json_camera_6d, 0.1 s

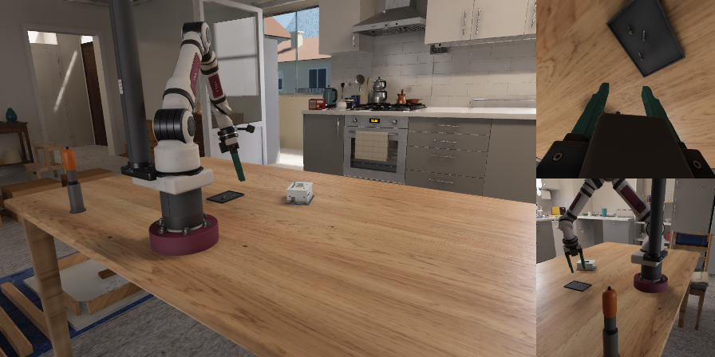R -93 -4 1229, 28 95 11, -17 -6 98, 49. Camera 372, -3 -97 -25
{"arm": {"position": [-0.093, -0.004, 1.229], "rotation": [-0.945, 0.291, -0.148, -0.172, -0.061, 0.983], "gripper": 0.049}}

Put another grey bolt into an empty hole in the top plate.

{"arm": {"position": [-0.111, 0.002, 1.231], "rotation": [-0.955, 0.216, -0.204, -0.231, -0.109, 0.967], "gripper": 0.049}}
